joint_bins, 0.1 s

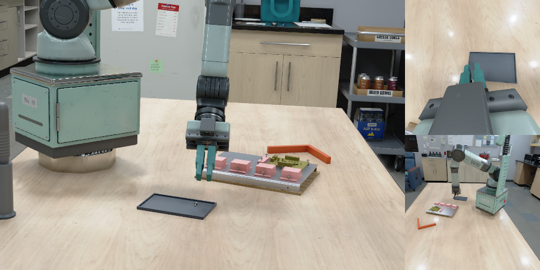R joints -53 61 -22 122 86 -29 2, 425 51 73, 51 -54 -67, -73 -68 0, 11. Camera 1439 -890 502, -71 66 -24, 67 74 4

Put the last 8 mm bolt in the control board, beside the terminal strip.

131 134 131 121 143 122 122 30
